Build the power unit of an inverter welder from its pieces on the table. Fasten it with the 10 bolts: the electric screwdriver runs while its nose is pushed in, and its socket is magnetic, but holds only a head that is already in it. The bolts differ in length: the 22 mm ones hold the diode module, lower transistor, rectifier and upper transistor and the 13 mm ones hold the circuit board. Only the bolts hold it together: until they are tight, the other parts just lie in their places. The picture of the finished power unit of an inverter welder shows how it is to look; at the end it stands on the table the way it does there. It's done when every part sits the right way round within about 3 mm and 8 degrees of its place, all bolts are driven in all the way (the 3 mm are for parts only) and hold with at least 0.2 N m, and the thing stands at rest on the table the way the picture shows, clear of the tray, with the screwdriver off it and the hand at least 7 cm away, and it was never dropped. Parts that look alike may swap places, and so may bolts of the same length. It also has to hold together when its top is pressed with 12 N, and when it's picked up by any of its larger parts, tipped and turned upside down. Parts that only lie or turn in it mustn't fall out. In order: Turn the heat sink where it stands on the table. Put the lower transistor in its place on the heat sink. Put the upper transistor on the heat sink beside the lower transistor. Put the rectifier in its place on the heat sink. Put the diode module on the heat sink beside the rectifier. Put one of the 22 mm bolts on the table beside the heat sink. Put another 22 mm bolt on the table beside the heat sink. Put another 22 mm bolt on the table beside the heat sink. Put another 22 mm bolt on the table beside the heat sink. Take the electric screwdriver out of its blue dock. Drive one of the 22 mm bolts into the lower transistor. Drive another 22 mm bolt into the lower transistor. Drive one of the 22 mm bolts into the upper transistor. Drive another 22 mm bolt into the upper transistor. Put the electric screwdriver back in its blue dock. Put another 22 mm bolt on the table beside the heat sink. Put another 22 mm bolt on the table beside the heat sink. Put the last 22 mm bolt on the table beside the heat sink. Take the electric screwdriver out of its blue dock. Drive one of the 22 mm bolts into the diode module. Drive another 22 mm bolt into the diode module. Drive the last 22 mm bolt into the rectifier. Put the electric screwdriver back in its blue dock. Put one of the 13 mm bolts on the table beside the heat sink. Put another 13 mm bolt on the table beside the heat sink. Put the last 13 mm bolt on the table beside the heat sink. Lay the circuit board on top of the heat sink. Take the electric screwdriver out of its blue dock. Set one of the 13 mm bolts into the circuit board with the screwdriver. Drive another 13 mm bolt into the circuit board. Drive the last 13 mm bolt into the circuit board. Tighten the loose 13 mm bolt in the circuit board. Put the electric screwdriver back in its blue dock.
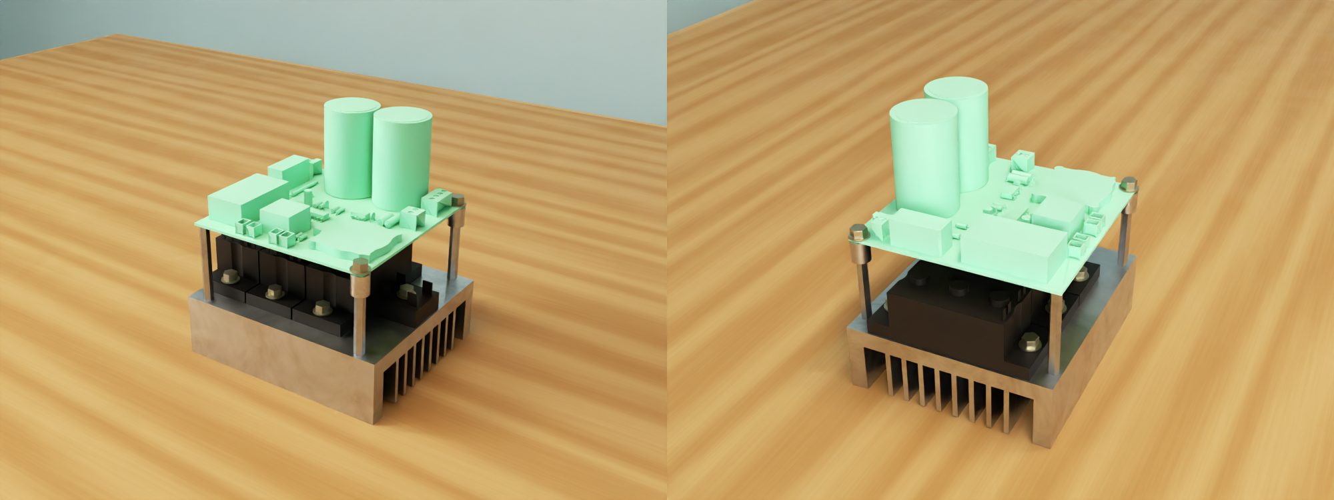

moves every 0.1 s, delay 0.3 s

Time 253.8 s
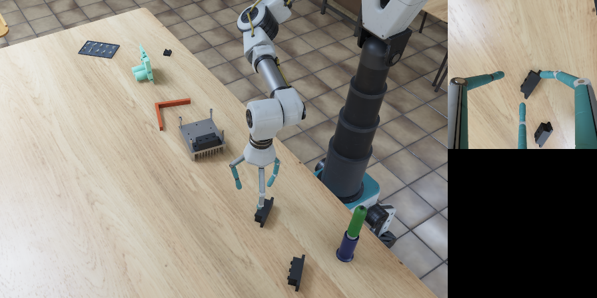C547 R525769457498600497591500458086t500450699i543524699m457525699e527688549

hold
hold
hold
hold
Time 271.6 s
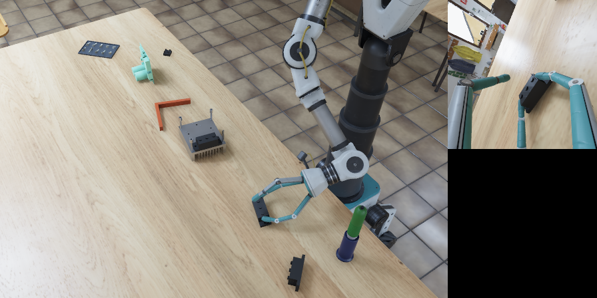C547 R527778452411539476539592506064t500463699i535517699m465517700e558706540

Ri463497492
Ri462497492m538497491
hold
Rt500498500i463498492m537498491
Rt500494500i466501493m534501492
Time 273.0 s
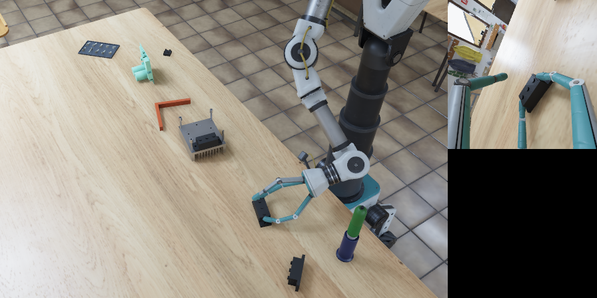C547 R528778452411539476539592506069t500457699i535520699m465520699e560707540

Ri475505496m524504496
Ri476505496m523504496
Ri477505496m522504496
Ri477505497m521504497
Ri478505497m520505497
Ri479505497m519505497
Ri480505498m518505498
Ri481505498m517505498
Ri482505498m516505498
Rt500501500i482504498m515504498
Rt500496500i487507499m510507499
Ri489507499m508507499
Ri490507499m507507500
R501501500i492506499m506506500
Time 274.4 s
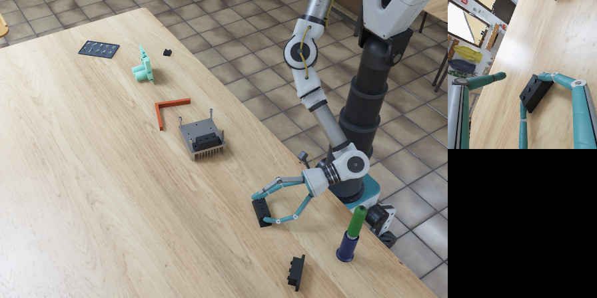C547 R528777452411539476539592506074t500454699i536523699m465523699e560707540

Ri493505499m505504500
Ri495504499m504503499
Ri496503500m503502500
Ri497503500m502502500
Ri498502500m501501500
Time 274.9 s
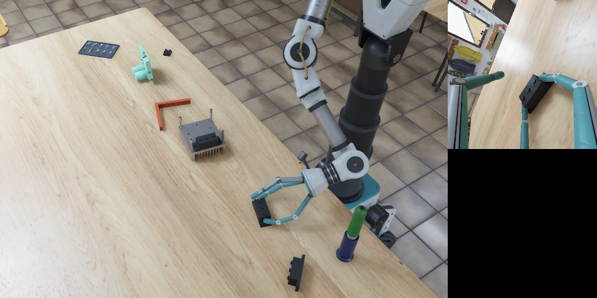C547 R527778452411539476539592506082t500450699i536528699m463529699e560707540

Ri499501500m500501500
Ri500501500m499500500
Ri501500500m498499500
Ri502500500m497499500
Ri503499500m496497500
Ri504497500m496497500
Ri504497500
Ri503498500
hold
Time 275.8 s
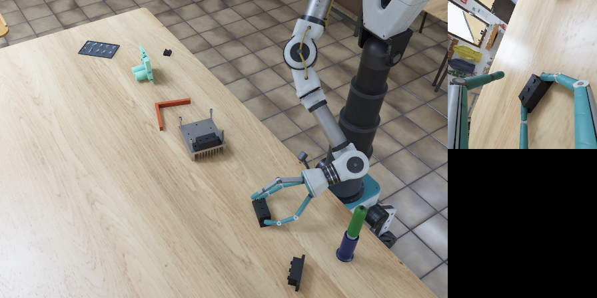C547 R528778452411539476539592506086t500450699i539528699m459527700e560707540

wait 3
R501499500500500499500
R500498500501500497500
R498497500502500493500
R495496499503501487500
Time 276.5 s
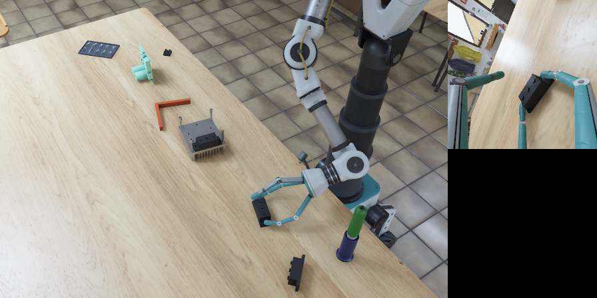C547 R528778452411539476539592506087t500450699i543525699m457525700e559707540

R493495498505501480500
R492494498506500474500
R490492497507500471500
R489493497507500469500
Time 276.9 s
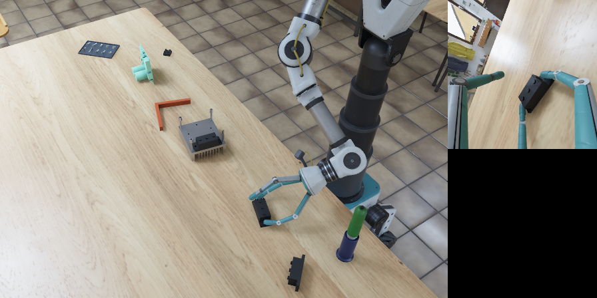C547 R527778452416549477548587508087t500450699i543525699m457525700e556706541

R489494497507500468500
R490496497507500468500
R490498497508500468500
R491500497508500468500
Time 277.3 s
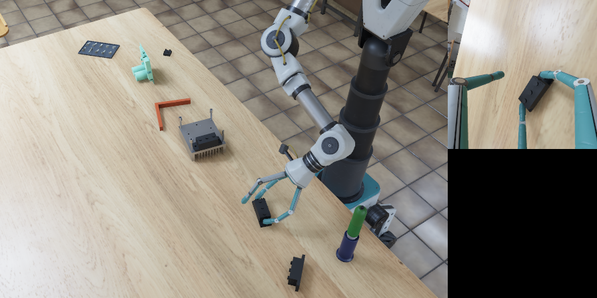C547 R524779452437575482574566514087t500450699i543525699m457525700e544701545

R491501497507500469500
R493502497506500471500
R494501497505500475500
R497501498504500481500
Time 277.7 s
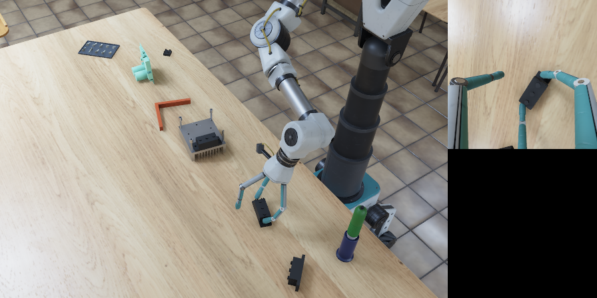C547 R523781452469594490593533518087t500450699i543525699m457525700e537696547

R498500499503500487500
R500500499
hold
hold
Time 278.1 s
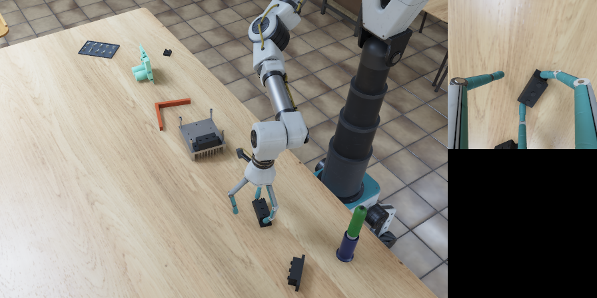C547 R523783452496600496598505519087t500450699i543525699m457525700e535692543

R501499500500500500500
hold
hold
hold
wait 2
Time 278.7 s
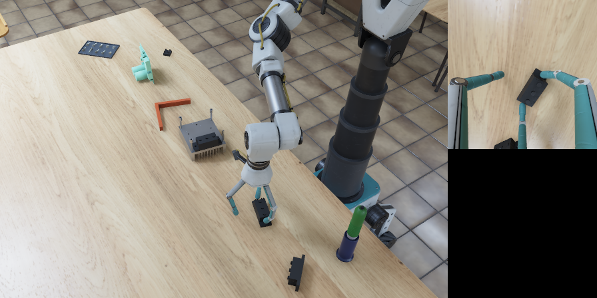C547 R523783452500600497598501519087t500450699i543525699m457525700e536691542

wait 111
R502499500
R502500500
R503501500500499499500
hold
hold
R502500500
hold
hold
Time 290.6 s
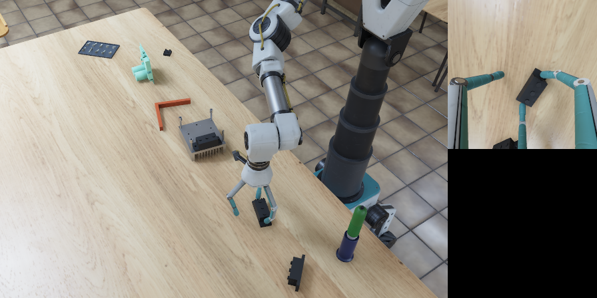C547 R524784452501600497598500520087t500450699i543525699m457525700e536691542

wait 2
Rt500502500i498499500m502499500
R502499500t500507499i492495499m508495499
R503499500t500511499i487492499m513492499
Rt500512499i485491498m515491498
R503499500t500507500i489495499m511495499
R503499501t500497501i499502500m501502500
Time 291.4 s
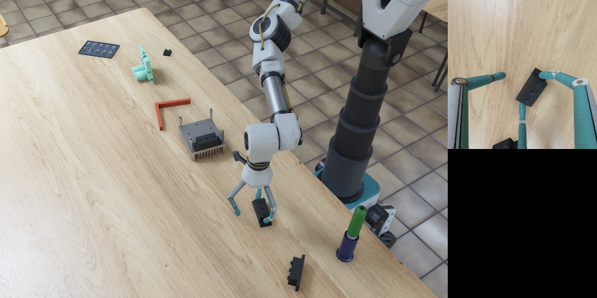C547 R524784452501600496598500520076t500455699i538522699m462522699e536691542

Rt500497501i497502500m503502500
R504499501i496502501m504502501
Ri495501501m505501501
R503499500m506501500
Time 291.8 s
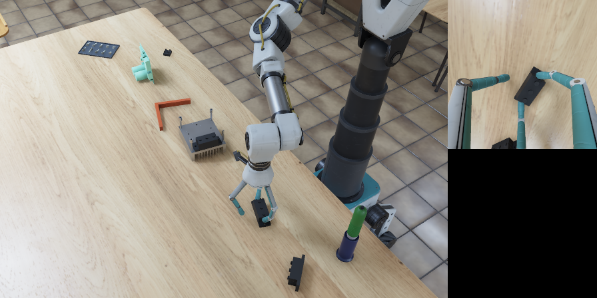C547 R525784452501600497598500520069t500461699i537519699m463519699e536691542

Ri494501500
Rt500501500i496500499m504500499
Rt500505499i491496498m509496498
Rt500510498i486493497m514493497
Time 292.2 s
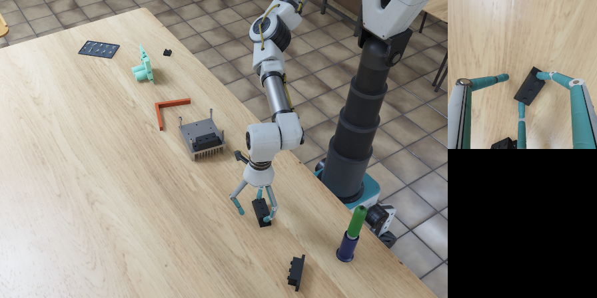C547 R525784452501600496598500520069t500461699i537520700m463520700e536691542

Rt500510498i483492497m517492497
Rt500506499
Rt500493502i495502500m505503500
Ri494503500
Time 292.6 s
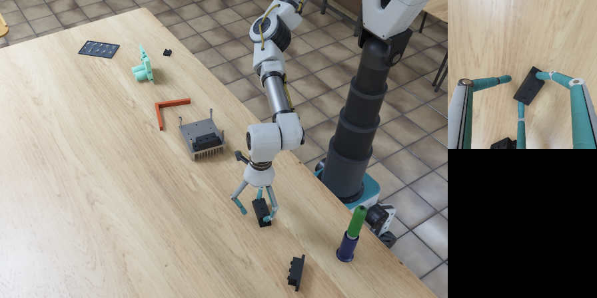C547 R525784452501600497598500520061t500469698i536517699m464516699e536691542

Ri493504500m507504500
Ri492502500m508502500
Ri491502499m509502499
Rm510501499
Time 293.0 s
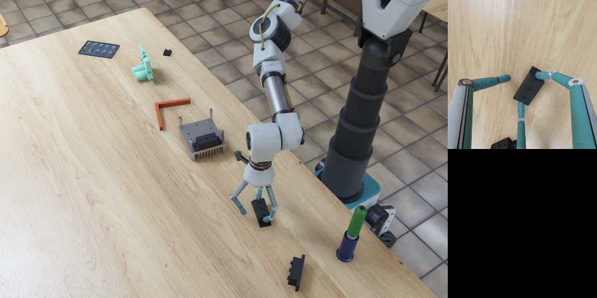C547 R525784452501600497598500520065t500464699i536518700m463518700e536691542

Ri490500499m511500499
Ri489499499m512499499
Ri488499499m513498499
Ri487498498m514498498
Ri486498498
Rm515498498
Ri485498498m516497498
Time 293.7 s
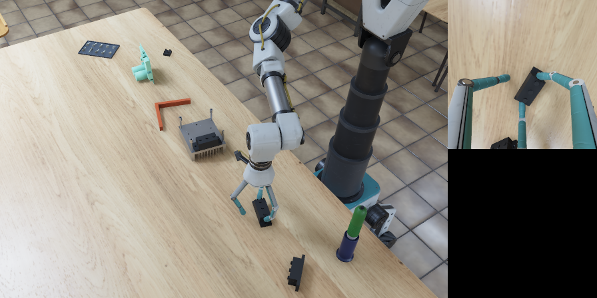C547 R525784452501600496598500520066t500464699i536519700m464520700e536691542

Ri484497497m517497497
Ri483497497m518497497
Ri482497497m518496497
Rm519496497
Ri481496497m520496497
Ri480496497m521496496
Ri479496497m521495496
Rm522495496
Ri478496496m523495496
Ri477496496m524495496
Ri477495496m524494495
Ri476495495m525494495
Ri475495495m526494495
Rm527494495
Ri474495495
Ri473494495m528494494
Rm529494494
Ri472494494m529493494
Ri471494494m530493494
Ri470494494m531493493
hold
Ri469493493m532493493
Ri468493493m533493493
Rm533493492
Ri467493492m534493492
Ri466493492
Ri466492492m535493492
Ri465492492m536492491
hold
Ri464492491m537492491
Ri463492491
Rm538492490
Ri462492490m539492490
Ri461491490
R501497500m540492490
R501494500i460491489m540492489
R501487500m541492489
R501481502500501500500i459492489m541492489
R498475506500504500500i458492489m542492488
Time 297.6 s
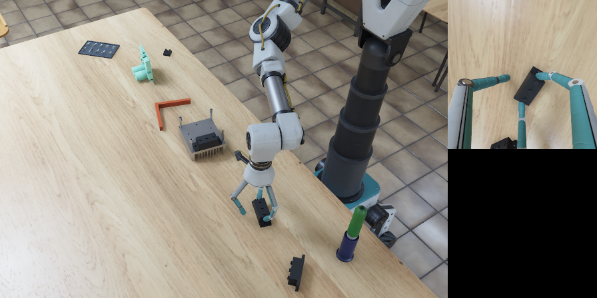C547 R525784452501600497598500520064t500464699i535518700m465519700e536691542

R494471513500507500500
R488469522500512500500i457492488m543492488
R483470530500516500500
R478473540500521500500i456492488m544492488
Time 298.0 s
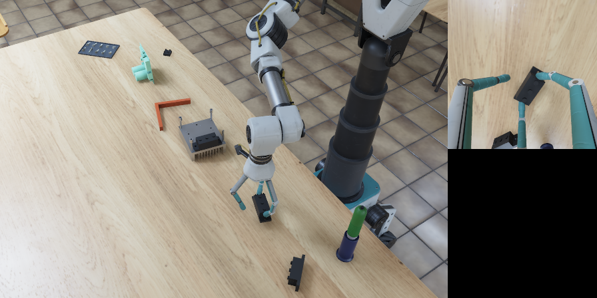C547 R525778453501600496598500518064t500464699i535518700m465519700e534691544

R475475546501524500500
R473477550501526500500i455492488
R472477551501527500500
R471477552501528500500
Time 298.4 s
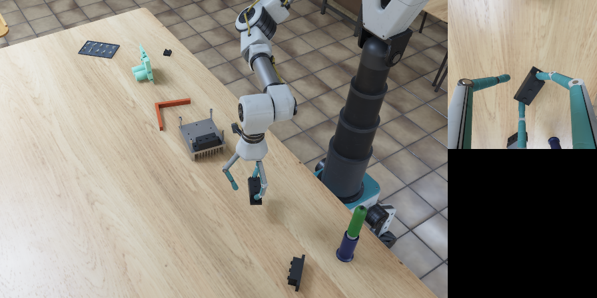C547 R519768464500600496600500498064t500464699i535518700m465519700e526691554

R471478553501528500500i455493488
R471480553501528500500
R471484553501528499500m545493488
R470488554501528500500e491498548
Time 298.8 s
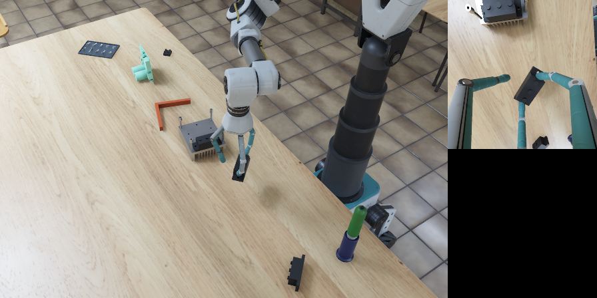C547 R509761481498600496594500467064t500464699i535518700m465519700e520693571

R469492554501529500500i455493488
R469495555501529500500i454494488
R470496555500529500500
R472499554500528500500
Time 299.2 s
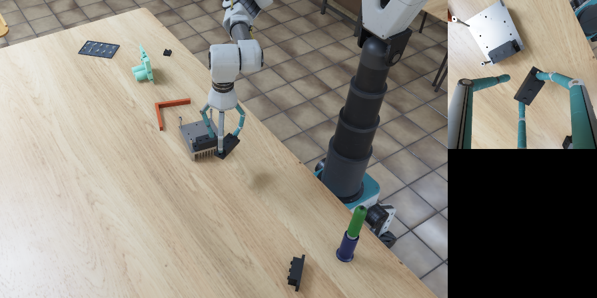C547 R499756500497600497579500439064t500464699i535519700m465519700e517694587

R474500550500526500500m545494487
R478502542501522500500
R482503533501518500500i454494487
R489503522501512500500
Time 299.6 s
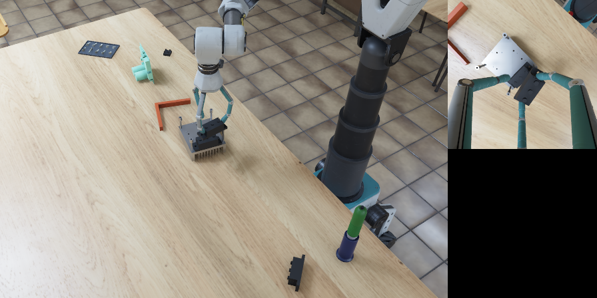C547 R489756519497600498554500416064t500464699i535519700m465519700e516694604

R494503513501508500500
R498501506i454494487
Ri454495487m546494487
hold
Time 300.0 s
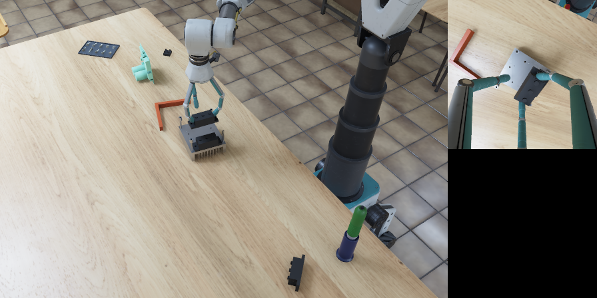C547 R483757530497600499537500407064t500464699i535519700m465519700e517693613

hold
Rm546495487
hold
hold
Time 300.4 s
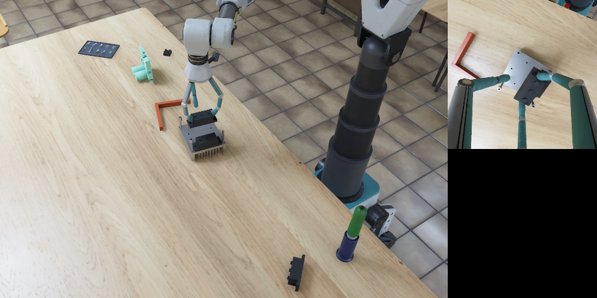C547 R482757531497600500534501406065t500464699i535520700m465519700e517693614

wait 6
Rm547495487
hold
hold
hold
Rm547495487
hold
Ri453495487
hold
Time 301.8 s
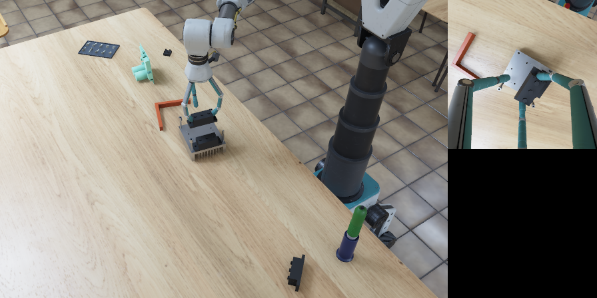C547 R482757531497600500534501406065t500464699i535520700m465520700e517693614

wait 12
Rm546494487
hold
hold
hold
hold
hold
hold
hold
hold
Ri454494487
hold
hold
hold
hold
hold
hold
hold
R501501500
R502505499499499500500
R502513499
R502523498499499501500
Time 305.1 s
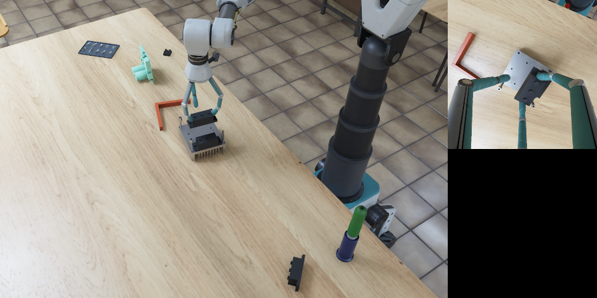C547 R482757531497600500534501406065t500464699i535520700m465520700e517693614

R502529497499499501500
R503530496
R503525496
R503518496
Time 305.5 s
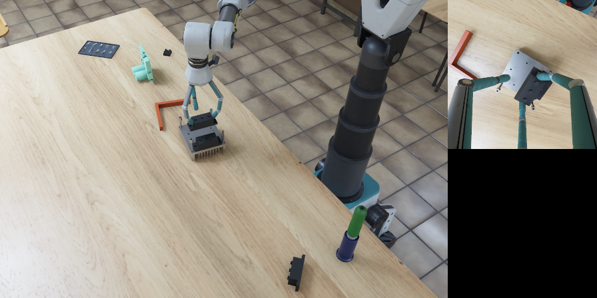C547 R482762531497600499535500406065t500464699i535520700m465520700e518694614

R503510497
hold
hold
hold
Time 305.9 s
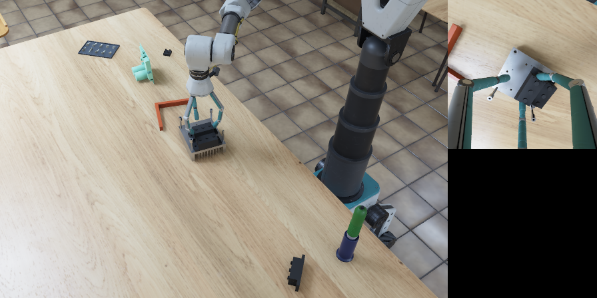C547 R483771529496600499536500407065t500464699i535520700m465520700e521697613

hold
hold
hold
hold
R501498500
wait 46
R501499500
R501500500500501500500
R502501500
R502501500
R502502499
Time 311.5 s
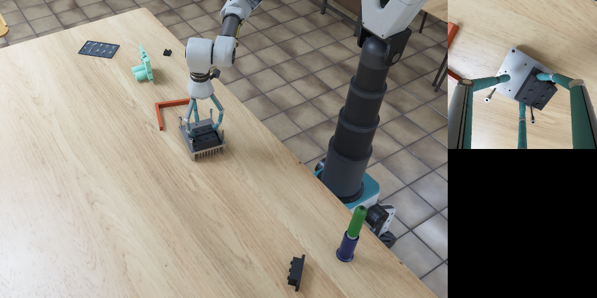C547 R483772529496600498536500407065t500464699i535520700m465520700e521698613

R501502500
R501502500
R501502500
hold
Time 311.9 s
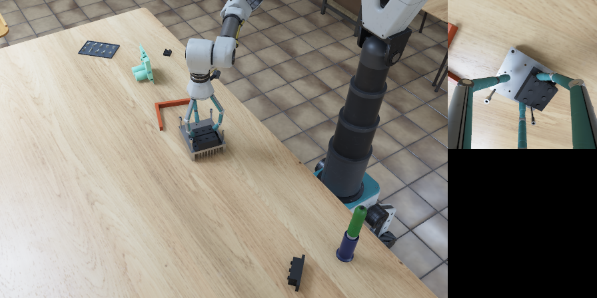C547 R483773529496600498535500406065t500464699i535520700m465520700e521698613

Ri461494490m539494490
hold
Ri461493490m539493490
hold
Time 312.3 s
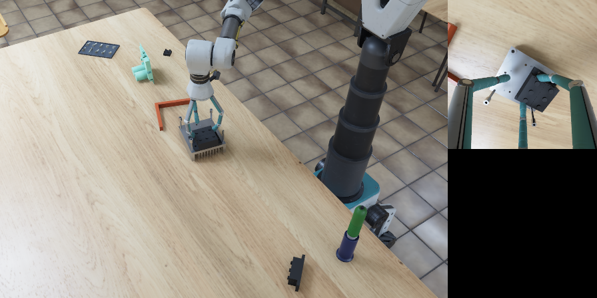C547 R483774529496600498535500406062t500464699i532521699m468521700e521698613

Rm539492489
Ri461492489
Rm539491489
hold
Ri461491489
Rm539491489
Ri460491489m539490489
hold
Ri460490489
hold
Rm540490489
hold
Rm540490488
Ri465492491m536491490
Ri469493492m532492492
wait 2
Ri468493492
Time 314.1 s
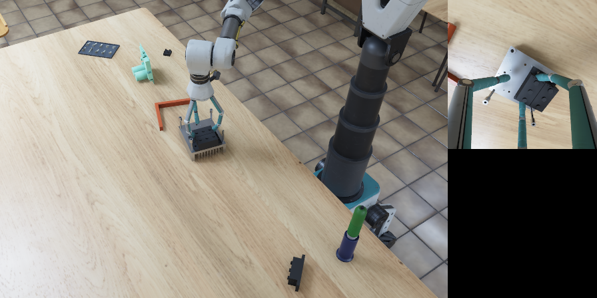C547 R483774529496600498535500406061t500464699i532518699m468518700e521698612

hold
hold
hold
hold
Ri468492492
Rm533492491
hold
hold
hold
hold
hold
hold
hold
hold
Ri467492492m534492491
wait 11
Ri466492491m535493491
hold
hold
hold
hold
hold
hold
hold
hold
Ri465492491
hold
Rm536492490
hold
hold
hold
hold
hold
hold
hold
Ri464492491
Rm537492490
Rt500498500i466493491m535493491
R501501500m535494491
Rt500497500i468494491m533495491
R501502501i468494492
Rt500497500i470495492m531496492
R501503501i470496492m530496492
Rt500497500i472497493m528497493
R501503501i473497493m527498493
R501503501t500497500i475498494m525499494
Ri476499495m523499495
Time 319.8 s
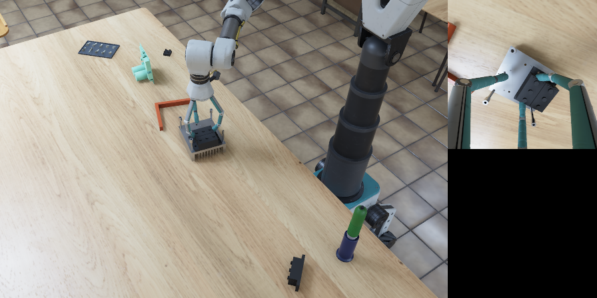C547 R483774529496600498535499406064t500459699i533519699m468519699e521698613

R501502501i477499496m522500496
R501502501i478499496m521500496
Ri479499496m519500496
Ri480499497m518500497
Ri481499497m517500497
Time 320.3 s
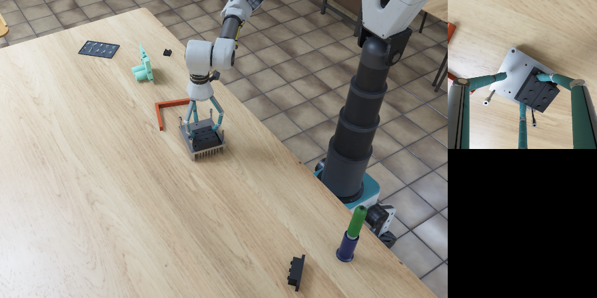C547 R483774529496600498535499406068t500456699i533520698m468520698e521698613

Ri482500498m515500498
Ri483500498m514500498
Ri484500499m513500499
Ri485500499m512501499
Ri486500499m510501499
Ri487500499m509500500
Ri488500499m508500500
Ri489500499m507500500
Ri491500499m506500499
Ri492500500m505500500
Ri493500500m504500500
Ri494500500m503500500
Ri496500499m502500500
R502500499500500500500i497500499m501500500
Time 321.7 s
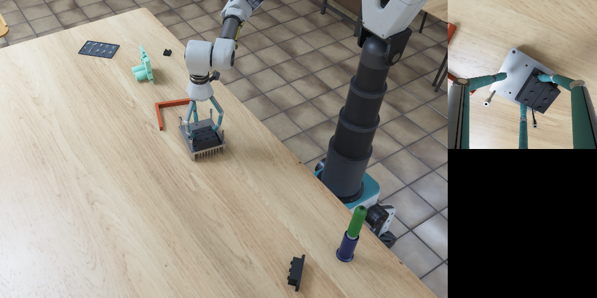C547 R483775530496600498535500406070t500456699i533522699m467522699e521698613

Ri498500499
R501499500i499500500m499500500
Ri500500501
Ri501500500m498500499
Ri502500500m497500500
Rt500497500i506502500m494502500
Rt500496500i507502500
